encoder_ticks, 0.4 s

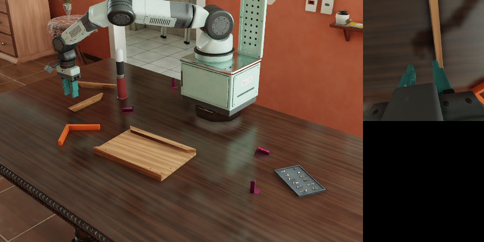R joints 32 74 -41 68 50 56 95, 367 -514 66, 0 0 -100, -9 100 0, 38. Camera 1365 983 815, -67 -58 -46, -65 76 0
2415,2893,1578,2817,2622,2682,3127,38

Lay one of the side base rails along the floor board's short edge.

2386,2873,1578,2904,2652,2640,3086,28
